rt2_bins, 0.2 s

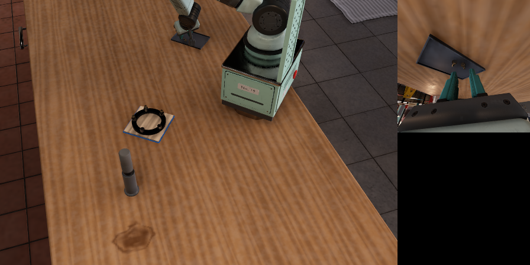R 421 -207 801, 35 -44 -83, 64 76 -13, 28. Camera -339 1163 1928, 30 -59 -75, -89 -45 0

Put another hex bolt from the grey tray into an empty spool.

0 128 128 127 128 128 129 178
